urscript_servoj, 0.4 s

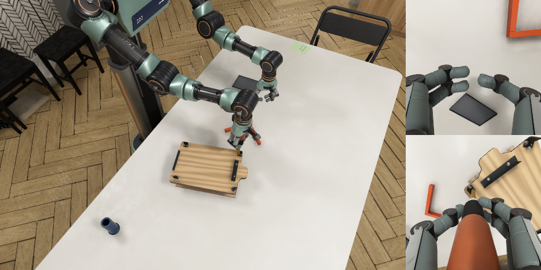R joints 43 -6 56 -3 -100 110, 625 -182 195, -1 2 -100, -28 -96 -1, 18, tips 0 -20 145, 12 15 146, -12 16 146. L joints 36 -11 50 -9 -87 49, 594 136 102, 0 0 -100, -75 -67 0, 11, tips 0 15 130, 12 -13 131, -12 -13 131. Torso joints 832. Base. Camera 835 -714 1088, -33 45 -83, 85 52 -5
servoj([0.7551, -0.0984, 0.9748, -0.0548, -1.7403, 1.9144]) # right
rq_move(218) # right
set_thumb([0.000, -0.020, 0.145]) # right
set_index([0.012, 0.015, 0.146]) # right
set_middle([-0.012, 0.016, 0.146]) # right
servoj([0.6349, -0.1879, 0.8704, -0.1509, -1.5117, 0.8503]) # left
rq_move(233) # left
set_thumb([0.000, 0.015, 0.130]) # left
set_index([0.012, -0.013, 0.131]) # left
set_middle([-0.012, -0.013, 0.131]) # left
set_torso([0.832])
set_base([0.000, 0.000, 0.0000])

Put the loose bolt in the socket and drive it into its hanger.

servoj([0.7495, -0.0991, 0.9659, -0.0571, -1.7246, 1.9153]) # right
rq_move(247) # right
set_thumb([0.000, 0.011, 0.129]) # right
set_index([0.012, -0.011, 0.132]) # right
set_middle([-0.012, -0.010, 0.132]) # right
servoj([0.6381, -0.1878, 0.8652, -0.1505, -1.5105, 0.8509]) # left
rq_move(234) # left
set_thumb([0.000, 0.014, 0.130]) # left
set_middle([-0.012, -0.012, 0.131]) # left
set_base([0.000, 0.000, 0.0002])
